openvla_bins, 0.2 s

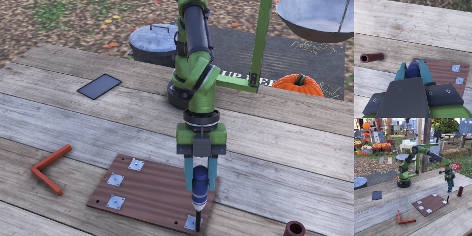R 48 132 701, 1 95 32, -100 0 2, 34. Camera 1502, -1 -77 -64

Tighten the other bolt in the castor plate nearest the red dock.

128 128 128 128 128 128 1
